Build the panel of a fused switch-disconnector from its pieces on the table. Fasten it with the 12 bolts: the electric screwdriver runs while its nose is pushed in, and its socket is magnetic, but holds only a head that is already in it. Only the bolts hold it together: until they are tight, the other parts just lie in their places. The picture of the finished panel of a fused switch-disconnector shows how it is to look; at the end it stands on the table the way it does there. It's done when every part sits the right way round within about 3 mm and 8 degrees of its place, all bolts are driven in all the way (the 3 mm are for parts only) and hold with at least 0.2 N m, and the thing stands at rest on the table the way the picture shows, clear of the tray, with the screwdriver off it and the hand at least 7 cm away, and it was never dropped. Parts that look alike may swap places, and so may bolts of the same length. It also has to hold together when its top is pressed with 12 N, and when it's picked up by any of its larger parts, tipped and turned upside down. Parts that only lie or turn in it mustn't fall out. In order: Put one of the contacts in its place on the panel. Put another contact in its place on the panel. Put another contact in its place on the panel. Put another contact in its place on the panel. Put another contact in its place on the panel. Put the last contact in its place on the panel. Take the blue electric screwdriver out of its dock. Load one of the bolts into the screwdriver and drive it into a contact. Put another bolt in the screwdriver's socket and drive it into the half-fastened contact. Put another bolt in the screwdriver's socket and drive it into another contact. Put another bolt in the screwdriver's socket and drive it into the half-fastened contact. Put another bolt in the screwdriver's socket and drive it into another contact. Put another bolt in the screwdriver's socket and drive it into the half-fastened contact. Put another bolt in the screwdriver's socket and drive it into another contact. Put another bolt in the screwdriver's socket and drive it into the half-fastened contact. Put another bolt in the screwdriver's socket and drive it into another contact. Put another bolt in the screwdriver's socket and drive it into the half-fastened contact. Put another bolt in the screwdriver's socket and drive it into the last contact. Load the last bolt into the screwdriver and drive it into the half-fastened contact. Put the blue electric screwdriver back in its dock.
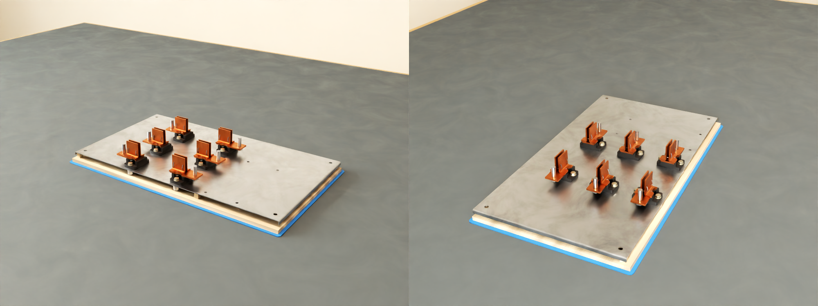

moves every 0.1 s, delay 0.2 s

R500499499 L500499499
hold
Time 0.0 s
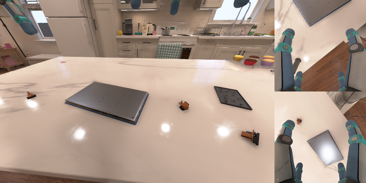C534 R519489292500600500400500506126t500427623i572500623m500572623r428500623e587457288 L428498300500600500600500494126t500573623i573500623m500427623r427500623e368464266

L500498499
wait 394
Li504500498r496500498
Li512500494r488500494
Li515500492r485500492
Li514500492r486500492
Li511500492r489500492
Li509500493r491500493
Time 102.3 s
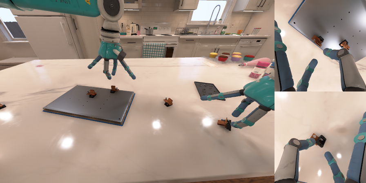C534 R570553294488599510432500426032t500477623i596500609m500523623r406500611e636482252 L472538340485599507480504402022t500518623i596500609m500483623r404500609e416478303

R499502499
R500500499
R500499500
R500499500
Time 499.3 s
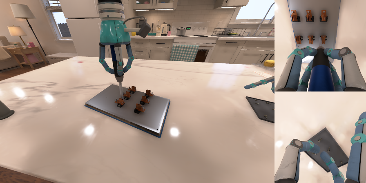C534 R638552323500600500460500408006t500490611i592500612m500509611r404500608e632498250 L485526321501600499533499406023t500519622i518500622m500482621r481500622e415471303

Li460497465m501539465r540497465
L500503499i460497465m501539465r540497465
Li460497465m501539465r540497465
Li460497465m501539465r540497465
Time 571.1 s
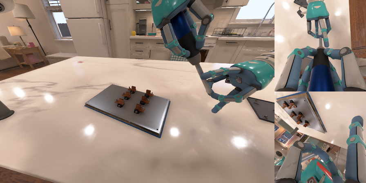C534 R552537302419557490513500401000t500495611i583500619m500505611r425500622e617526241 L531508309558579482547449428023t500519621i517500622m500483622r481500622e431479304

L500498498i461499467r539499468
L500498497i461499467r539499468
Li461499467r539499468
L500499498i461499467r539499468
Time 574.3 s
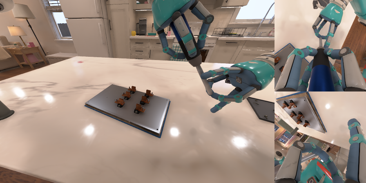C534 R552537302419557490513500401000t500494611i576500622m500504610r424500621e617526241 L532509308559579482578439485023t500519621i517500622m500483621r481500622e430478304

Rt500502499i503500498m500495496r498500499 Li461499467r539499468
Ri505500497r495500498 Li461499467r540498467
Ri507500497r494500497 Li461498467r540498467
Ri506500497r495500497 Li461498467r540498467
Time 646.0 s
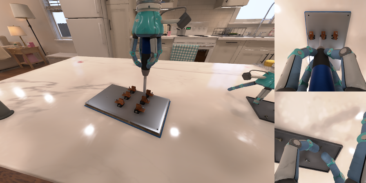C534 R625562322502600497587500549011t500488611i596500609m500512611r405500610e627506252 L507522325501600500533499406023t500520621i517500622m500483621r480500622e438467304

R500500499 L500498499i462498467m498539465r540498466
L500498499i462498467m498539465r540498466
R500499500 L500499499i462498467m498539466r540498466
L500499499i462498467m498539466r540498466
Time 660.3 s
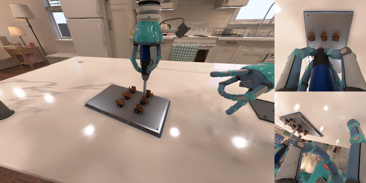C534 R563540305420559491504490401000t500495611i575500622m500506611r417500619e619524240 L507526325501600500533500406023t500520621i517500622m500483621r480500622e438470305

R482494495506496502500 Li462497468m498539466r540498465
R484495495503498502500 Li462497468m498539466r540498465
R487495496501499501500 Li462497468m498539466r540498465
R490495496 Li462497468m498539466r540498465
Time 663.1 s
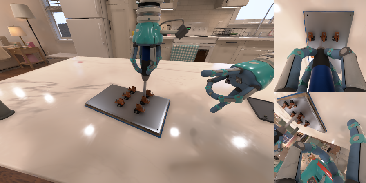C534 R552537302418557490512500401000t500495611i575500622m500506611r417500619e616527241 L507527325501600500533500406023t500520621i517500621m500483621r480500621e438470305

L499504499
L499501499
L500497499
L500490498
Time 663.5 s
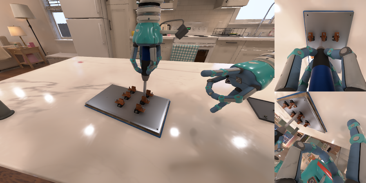C534 R551537302418557490512500401000t500495611i575500622m500506611r417500619e616527241 L507526325501600500533500406023t500520621i517500621m500483621r481500621e438470305

L501481498499499498500
L505470497498495493500
Rm500491493 L509465495495491489500
L514466494492487484500
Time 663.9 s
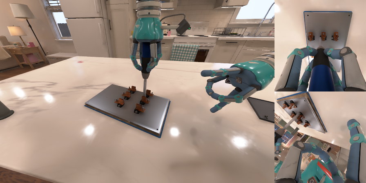C534 R551537302418557490512500401000t500495611i575500622m500506611r417500619e616527240 L508521324503600499534498406023t500520621i517500622m500483621r481500622e437467304

L518468493489483479500
L520471490487481477500
L521474487486482477500
L519481486488485481500
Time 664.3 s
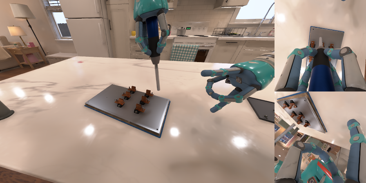C534 R551537302418557490512500401000t500495611i575500622m500506611r417500619e616527240 L515508321530595489550475417023t500520621i517500622m500483621r480500622e431468305

L516488485490489485500
L513494484494493490500
L509499483496496495500
L506501484
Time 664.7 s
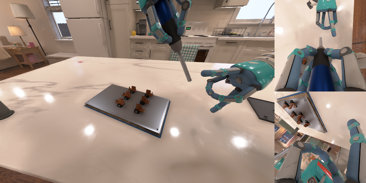C534 R551537302418557490512500401000t500495611i575500622m500506611r417500619e616527240 L524501315557581483555447435023t500520621i517500622m500483621r480500622e427474304

L504502487
L502501491
L501500495500500499500
hold
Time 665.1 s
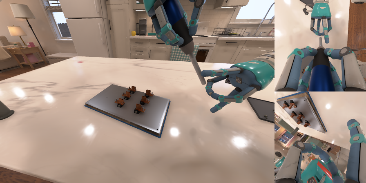C534 R551537302418557490512500401000t500495611i575500622m500506611r417500619e616527240 L526503310558579482555445437023t500520621i517500622m500483621r480500622e427476304

L500498498
hold
hold
hold
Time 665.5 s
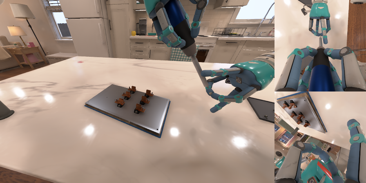C534 R552537302418557490512500401000t500495611i575500622m500506611r417500619e616527240 L527503309559579482555445437023t500520621i517500622m500483621r480500622e426476304

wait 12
Lr539499468
Lr539499468
Lr539499468
Lr539499468
Lr539499468
Lr539499468
Lr539499468
Lr539499468
Lt500473482r539499468
Lr539499468
Lr539499468
Lr539499468
Lr539499468
Lr539499468
Lr539499468
Lr539499468
Lm501538468r539499468
Lm501538468r539499468
Lm501538468r539499468
L501499499501501500500m501538468r539499468
L504503499503503500500m501538468r539499468
L506505498504505499500m501538468r539499468
L506505498504505499500m501538468r539499468
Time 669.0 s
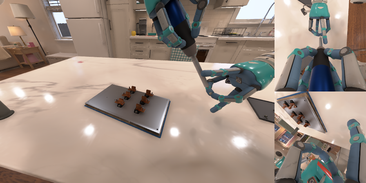C534 R551537302418557490512500401000t500495611i575500622m500506611r417500619e616527240 L527504309559579482554446436023t500520621i517500622m500483621r480500622e427477304

L505503499504505499500m501538468r539499468
L504502499504505499500i461499467m501538468r539499468
L503501499504505499500i461499467m501538468r539499468
L502500499504505498500i461499467m501538468r539499468
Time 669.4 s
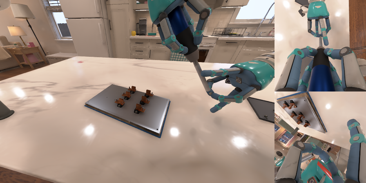C534 R552537302418557490512500401000t500495611i575500622m500506611r417500619e616527240 L530507309558579483548449428023t500520621i517500622m500483621r480500622e429478304

L501499499503504499500i461499466m501538468r539499468
L501499498i461499466m501538468r539499468
L501499498500501500500i461499467m501538468r539499468
Li461499467m501538468r539499468
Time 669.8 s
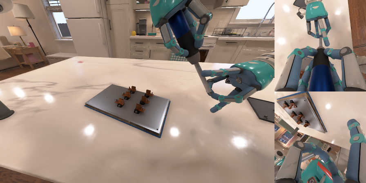C534 R551537302418557490512500401000t500495611i575500622m500506611r417500619e616527240 L530508309558579483543452424023t500520621i517500622m500483621r480500622e430479304

L500498499i461499467m501538468r539499468
L500498498i461499466m501538468r539499468
Li461499466m501538468r539499468
L500498497i461499466m501538468r539499468
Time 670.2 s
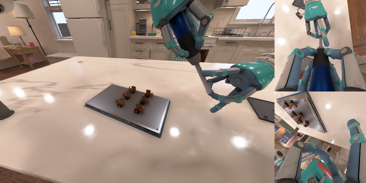C534 R552537302418557490512500401000t500495611i575500622m500506611r417500619e616527240 L531508308559579482542451424023t500520621i517500622m500483621r480500622e430479304

Li461499466m501538468r539499468
L500498498i461499466m501538468r539499468
Li461499466m501538468r539499468
L501498498i461499466m501538468r539499468
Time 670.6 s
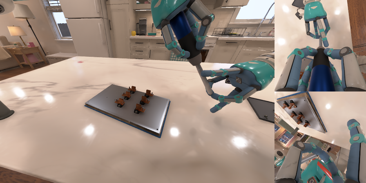C534 R551537302418557490512500401000t500495611i575500622m500506611r417500619e616527240 L531508308559579482542452424023t500520621i517500622m500483621r481500622e430479304

L501498498499499500500i461499466m501538468r539499468
L500498499497496501500i461499466m501538468r539499468
L500499500498498501500i461499466m501538468r539499468
L500499500504506499500i461499466m501538468r539499468
Li461499466m501538468r539499468
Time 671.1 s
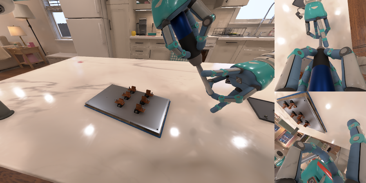C534 R552537302418557490512500401000t500495611i575500622m500506611r417500619e616527240 L531508308559579483545450426023t500520621i517500622m500483621r481500622e430479304

L500498499498497500500i461499466m501538468r539499468
L500498500492489502500i461499466m501538468r539499468
L500499500490486503500i461499466m501538468r539499468
L500499500489485504500i461499466m501538468r539499468
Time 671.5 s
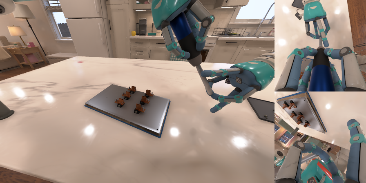C534 R552537302418557490512500401000t500495611i575500622m500506611r417500619e616527240 L531509308559579482545450426023t500520621i517500622m500483621r480500622e430479304

L500498499489485504500i461499466m501538468r539499468
L500498499491488503500i461499466m501538468r539499468
L500498499496494501500i461499466m501538468r539499468
Li461499466m501538468r539499468
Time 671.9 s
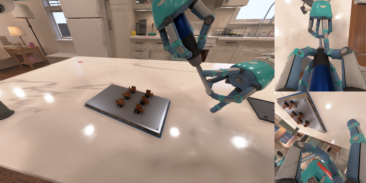C534 R552537302418557490512500401000t500495611i575500622m500506611r417500619e616527240 L531509308558579482561443446023t500520621i517500622m500483621r480500622e430479304

Li461499466m501538468r539499468
Li461499466m501538468r539499468
Li461499466m501538468r539499468
Li461499466m501538468r539499468
Li461499466m501538468r539499468
Li461499466m501538468r539499468
Li461499466m501538468r539499468
Li461499466m501538468r539499468
Li461499466m501538468r539499468
Li461499466m501538468r539499468
Li461499466m501538468r539499468
Li461499466m501538468r539499468
Rm500492494 Li461499466m501538468r539499468
Rt500502498m500496497r499500499 Li461499466m501538468r539499468
Rt500499500m500501500r499500500 Li461499466m501538468r539499468
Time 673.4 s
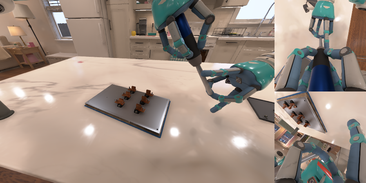C534 R552537302418557490512500401000t500495611i575500622m500506611r417500619e616527240 L531509308559579482563442449023t500520621i517500622m500483621r480500622e430479304

Rt500498500m500502500 Li461499466m501538468r539498468
Rt500497500m500503500r499500499 Li461499466m501538468r539498468
Rt500496500m500504500 Li461499466m501538468r539498468
Rt500493500i507500497m500506500r495500497 Li461499466m501538468r539498468
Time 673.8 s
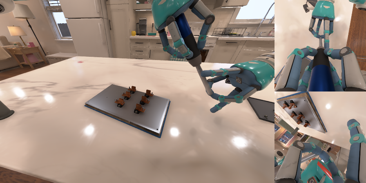C534 R551537302418557490512500401001t500493611i575500622m500508611r418500619e616527240 L531509308559579482563442449023t500520621i517500622m500483621r480500622e430479304

Ri512500494r491500494 Li461498466m501538468r539498468
Rt500497500i512500493r491500493 Li461498466m501538468r539498468
Ri511500493r492500493 Li461498466m501538468r539498468
Ri510500492r494500495 Li461498466m501538468r539498468
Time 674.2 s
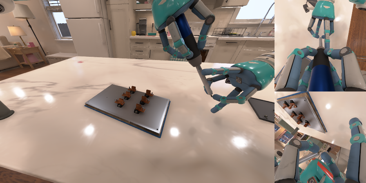C534 R551537302418557490512500401013t500487611i583500618m500513611r412500615e616527240 L531509308559579482563442449023t500520621i517500622m500483621r480500622e430479304

Ri508500494 Li461498466m501538468r539498468
Rr494500495 Li461498466m501538468r539498468
R502497499i503500497r497500497 L499497499i461498466m501538468r539498468
R505495498m500499500 Li461498466m501538468r539498468
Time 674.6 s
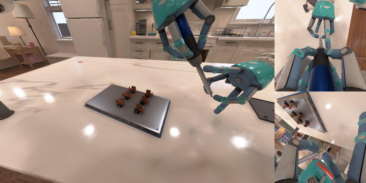C534 R551537302418557490512500401014t500486611i594500610m500514611r406500611e616527240 L531509308559579482563442449023t500520621i517500622m500483621r480500622e430479304

R512491497m500499499 L497494500i461498466m501538468r539498468
R519487496t500503498i501500500m500495497r502500501 L495491501i461498466m501538468r539498468
R527488497t500505497i499500501m500492495r505500504 L491488506i461498466m501538468r539498468
R532492498500500499500t500505497i496500503r505500504 L488486512501501501500i461498466m501538468r539498468
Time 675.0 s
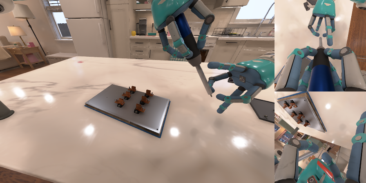C534 R555535301418557490512500401013t500487611i593500611m500513611r404500609e618525239 L531508308559579482563442449023t500520621i517500622m500483621r480500622e429478304

R535499500496504496500t500504498i495500504m500495497r505500504 L483487518505505505500i461498466m501538468r539498468
R534504501490509493500i495500504m500497499r505500504 L478492518509510510500i461498466m501538468r539498468
R530506501483515488500t500502500i495500504m500498500r506500504 L475500514513516515500i461498466m502538468r539498468
R525505501478522483500i495500503m500498500r506500504 L474506508516521520500i461498466m502538468r539498468
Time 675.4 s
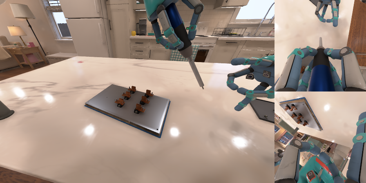C534 R569533301420560491507495400000t500492608i590500614m500506606r410500613e624521237 L524504314554583484563448443023t500520621i517500622m500483621r480500622e428473305

R521503500475527480500t500502500m500498500r506500504 L474510504516524523500i461498466m502538468r539498468
R520503500475530479500t500497503i507500494m500505504r490500492 L474511502514525523500i461498466m502538468r539498468
R520503501477533479500i509500493m500505504r488500491 L477513502511522521500i461498466m502538468r539498468
R520503501479535479500i510500492 L483514502508517516500i461498466m502538468r539498468
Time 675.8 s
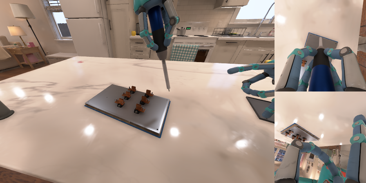C534 R580537302435576494469466411000t500493608i584500617m500505607r416500617e630513236 L512508318522597492551481416023t500520621i517500622m500483621r480500622e432465305

R520503501481537479500i506500495m500502502r496500497 L490514500504510510500i461498466m502538468r539498468
R520503501484538479500i504500497r498500499 L495513499502505505500i461498466m502538468r539498468
R519503501487539480500 L498510499i461498466m502538468r539498468
R519503501490540481500 L500504499i461498466m502538468r539498468
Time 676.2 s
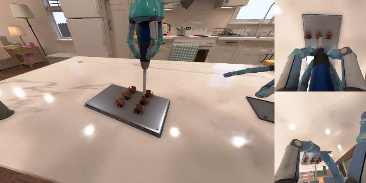C534 R590539303459591497420462453005t500490611i595500609m500509611r404500609e634507237 L505515320501600499533499406023t500520621i517500622m500483621r480500622e435464305

R520504501493541482500e506486502 L500501499i461498466m502538468r539498468
R521505500495540482500 Li461498466m502538468r539498468
R525507500497535485500 Li461498466m502538468r539498468
R528509501499527488500 L500498499i461498466m502538468r539498468
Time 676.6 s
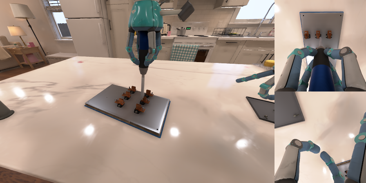C534 R601542304488599500403488519006t500490611i597500608m500509611r405500609e636502238 L505518320500600499533499405023t500520621i517500622m500483621r481500622e435465305

R529512501500517493500 Li461498466m502538468r539498468
R525515501500508497500 Li461498466m502538468r539498468
R518515501 Li461498466m502538468r539498468
R509511500 Li461498466m502538468r539498468
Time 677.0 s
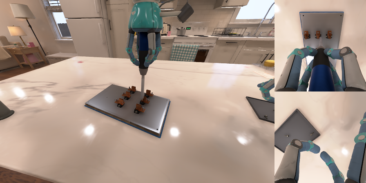C534 R612547304500600501411499545006t500490611i596500608m500509611r405500609e637502236 L505519320500600499533499406023t500520621i517500622m500483621r480500622e435465305

R502505499 L500497499i461498466m502538468r539498468
R500501499 Li461498466m502538468r539498468
Li461498466m502538468r539498468
Li461498466m502538468r539498468
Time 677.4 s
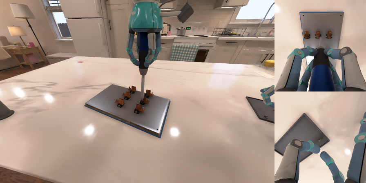C534 R615552304500600501411500546006t500490611i596500608m500509611r405500609e637503235 L505519320500600499533499406023t500520621i517500622m500483621r481500622e435465305

Li461498466m502538468r539498468
Li461498466m502538468r539498468
Li461498466m502538468r539498468
Li461498466m502538468r539498468
Li461498466m502538468r539498468
Li461498466m502538468r539498468
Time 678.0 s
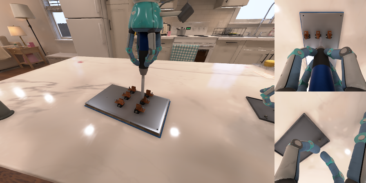C534 R615552304500600501411500546006t500490611i596500608m500509611r405500609e637503235 L505519320500600499533499406023t500520621i517500622m500483621r481500622e435465305

Li461498466m502538468r539498468
Li461498466m502538468r539498468
Li461498466m502538468r539498468
Li461498466m502538468r539498468
Li461498466m502538468r539498468
Li461498466m502538468r539498468
Li461498466m502538468r539498468
Li461498466m502538468r539498468
Li461498466m502538468r539498468
Li461498466m502538468r539498468
Li461498466m502538468r539498468
Li461498466m502538468r539498468
Li461498466m502538468r539498468
Li461498466m502538468r539498468
Li461498466m502538468r539498468
Li461498466m502538468r539498468
Li461498465m502538468r539498468
Li461498465m502538468r539498468
Li461498465m502538468r539498468
Li461498466m502538468r539498468
Li461498465m502538468r539498468
Li461498465m502538468r539498468
Li461498465m502538468r539498468
Li461498465m502538468r539498468
Li461498465m502538468r539498468
Li461498465m502538468r539498468
Li461498465m502538468r539498468
Li461498465m502538468r539498468
Li461498465m502538468r539498468
Li461498465m502538468r539498468
Li461498465m502538468r539498468
Li461498465m502538468r539498468
Li461498465m502538468r539498468
Li461498465m502538468r539498468
Li461498465m502538468r539498468
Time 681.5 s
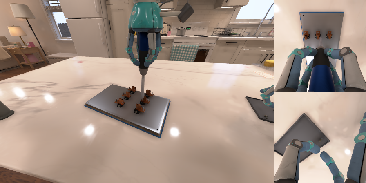C534 R615552304500600501411500546006t500490611i596500608m500509611r405500609e637503235 L505519320500600499533499406023t500520621i517500622m500483621r480500622e435465305

Li461498465m502538468r539498468
Li461498465m502538468r539498468
Li461498465m502538468r539498468
Li461498465m502538468r539498468
Li461498465m502538468r539498468
Li461498465m502538468r539498468
Li461498465m502538468r539498468
Li461498465m502538468r539498468
Li461498465m502538468r539498468
Li461498465m502538468r539498468
Li461498465m502538468r539498468
Li461498465m502538468r539498468
Li461498465m502538468r539498468
Li461498465m502538468r539498468
Li461498465m502538467r539498468
Li461498465m502538467r539498468
Li461498465m502538468r539498468
Li461498465m502538468r539498468
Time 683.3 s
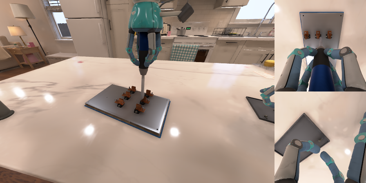C534 R615552304500600501411500546006t500490611i596500608m500509611r405500609e637503235 L505519320500600499533499406023t500520621i517500622m500483621r480500622e435465305

Li461498465m502538467r539498468
R500499499501500500500 Li461498465m502538467r539498468
R500503498502501501500 L499500499i461498465m502538467r539498468
R500508497503502503500 L499503499i461498465m502538468r539498468
R500516497504503506500 L499504499i461498465m502538468r539498468
R500521497504503507500 L500503499i461498465m502538468r539498468
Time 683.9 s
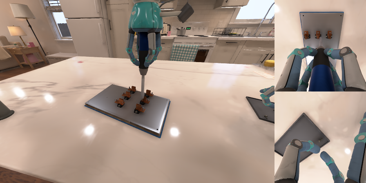C534 R615553304499600503412498547006t500490611i596500608m500509611r405500609e637504233 L505519320500600499533499406023t500520621i517500622m500483621r480500622e434466305

R499518497503502505500 L500502498i461498465m502538468r539498468
R499512499502501503500 L500501499i461498465m502538468r539498468
R499506500 L499500499i461498465m502538468r539498468
R500502499 L500500499i461498465m502538468r539498468
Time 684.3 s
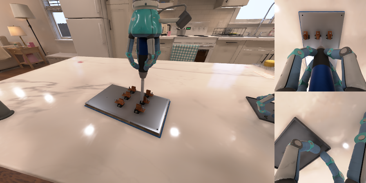C534 R615562303491599508414488550006t500490611i596500608m500509611r405500609e636507229 L505522319500600499533499406023t500520621i517500622m500483621r480500622e434467305

Li461498465m502538468r539498468
R501498499500500499500 L500498499i461498465m502538468r539498468
R502498497499500497500 Li461498465m502538468r539498468
R504499496498500496500 L500498499i461498465m502538468r539498468
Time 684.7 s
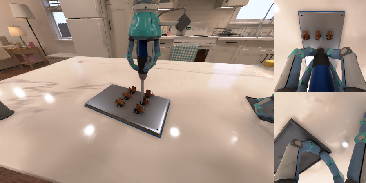C534 R615563303491599508414488550006t500490611i596500608m500509611r405500609e636508229 L505523319500600499533499406023t500520621i517500622m500483621r480500622e434468305

R505499495497500495500 L500499499i461498465m502538468r539498468
R506498494497500495500 Li461498465m502538468r539498468
R505498494498500496500 L499498499i461498465m502538468r539498468
R505498495498500496500t500497500m500503500 Li461498465m502539468r539498468
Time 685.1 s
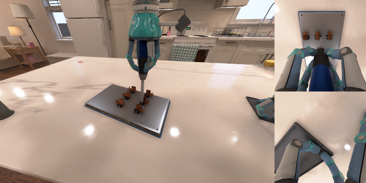C534 R617564302497600505414495550006t500490611i596500608m500509611r405500609e637507229 L505523319500600499533499406023t500520621i517500622m500483621r480500622e434468305

Li461498465m502539468r539498468
R502498498499501499500m500503500 Li461498465m502539467r539498468
R500498499500503500500 Li461498465m502539467r539498468
R499498500500506500500 Li461498465m502538467r539498468
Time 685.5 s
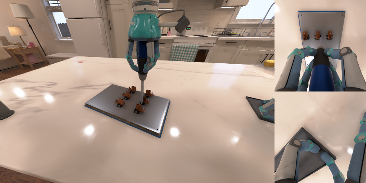C534 R619563300501600502414500550011t500488611i596500608m500512611r405500609e637506230 L505523320500600499533499406023t500520621i517500622m500483622r481500622e434468305

R498498500500509500500 Li461498465m502539467r539498468
R498498501500510500500 Li461498465m502539467r539498468
R498498500500506500500 Li461498465m502539467r539498468
R499498500500502500500 Li461498465m502539467r539498468
